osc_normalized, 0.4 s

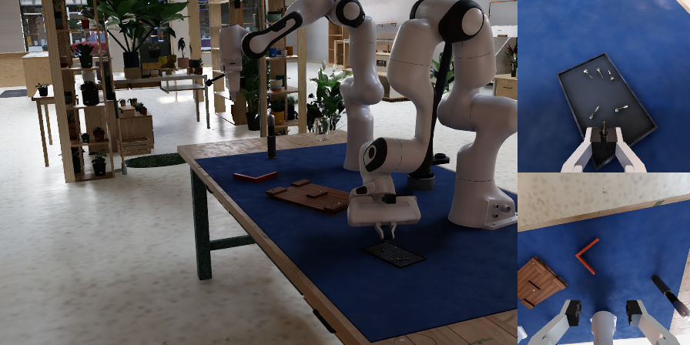R 591 -454 330, 0 0 -100, -17 -99 0, 50. L 416 446 38, 19 67 -72, 96 -28 0, 6. Camera 1180 1678 610, -30 -92 -26, -95 32 -3

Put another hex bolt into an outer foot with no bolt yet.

[0.000, 0.000, 0.000, 0.000, 0.000, 0.000, -0.25, -0.001, 0.000, 0.008, 0.000, 0.000, 0.000, 1.00]
